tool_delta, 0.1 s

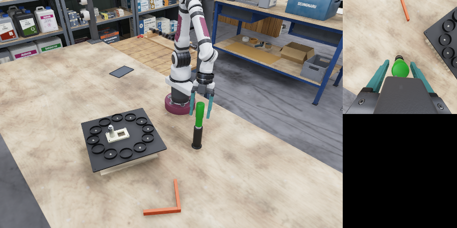R 121 622 810, -9 96 -27, -95 0 31, 60. Camera 810, 0 61 79, 100 -1 0

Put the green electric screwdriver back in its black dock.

R501501474500500500500
